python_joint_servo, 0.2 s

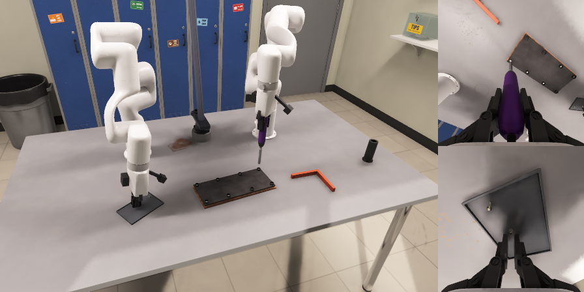R joints 30 3 -33 152 -20 24 95, 422 -370 35, 3 -17 -99, 99 16 0, 10. L joints 34 -25 -4 138 -2 67 71, 360 157 249, 1 0 -100, 64 -77 0, 30. Camera 1318 -363 816, -80 28 -54, 32 95 2
right.servo_j([0.515, 0.060, -0.575, 2.660, -0.343, 0.411, 1.661])
right.gripper.move(0.010)
left.servo_j([0.596, -0.436, -0.062, 2.401, -0.030, 1.177, 1.244])
left.gripper.move(0.030)

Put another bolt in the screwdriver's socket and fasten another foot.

right.servo_j([0.512, 0.080, -0.571, 2.662, -0.329, 0.389, 1.653])
left.servo_j([0.596, -0.436, -0.062, 2.399, -0.030, 1.179, 1.244])
left.gripper.move(0.000)
